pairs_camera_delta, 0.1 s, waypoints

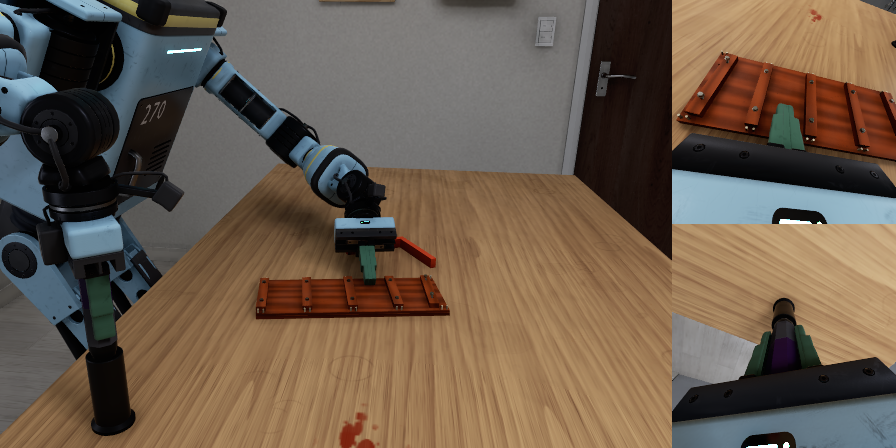R -255 103 613, 0 95 32, 52 27 -81, 30. L 59 93 995, 6 75 -66, -100 2 -7, 0. Base. Camera 431, 1 -95 -32

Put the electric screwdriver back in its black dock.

R: position x=+1 y=+1 z=-1 rotation rx=+0.2 ry=-0.3 rz=-0.1 grip=+22 | L: position x=-1 y=+13 z=+8 rotation rx=+2.1 ry=-0.2 rz=+0.9 grip=+1 | base forward=+0 left=+0 turn_left=+0.0
